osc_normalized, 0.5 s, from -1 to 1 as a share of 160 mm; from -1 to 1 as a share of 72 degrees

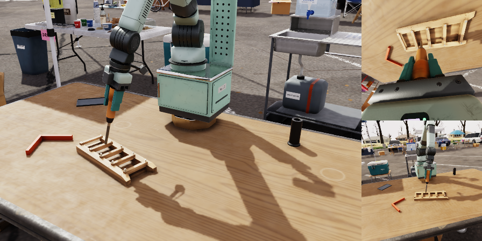R 426 -82 202, 16 -21 -96, 29 94 -16, 34. Camera 1232 675 616, -78 -47 -40, -52 86 0

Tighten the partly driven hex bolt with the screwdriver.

[-0.034, 0.058, 0.018, 0.151, 0.092, 0.005, 1.00]
